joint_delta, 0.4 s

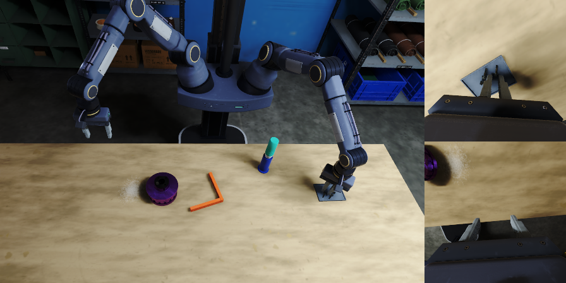R joints 34 27 -1 80 -18 62 -28, 435 -517 152, 0 0 -100, 0 -100 0, 68. L joints 8 61 -23 57 1 58 -53, 605 377 23, -1 0 -100, -58 -82 0, 14. Torso joints 480. Base. Camera 1146 -197 987, -63 10 -77, 5 100 8

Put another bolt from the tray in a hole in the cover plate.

R501500500500501500499500 L502505501500500494500500 B500500500
